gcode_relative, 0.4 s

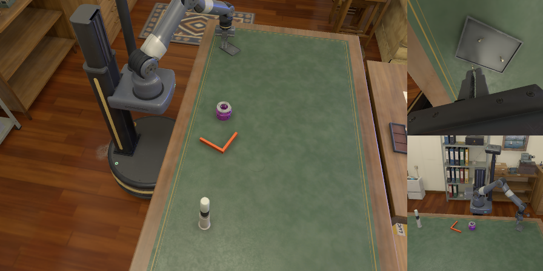R 392 443 44, 1 -8 -100, 100 8 0, 6. Base. Camera 552 -1080 1205, -11 58 -80, 98 19 0

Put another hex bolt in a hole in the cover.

G91 G1 X10.0 Y-82.9 Z12.3 A-12.2 B-1.7 C-0.9 S0.0
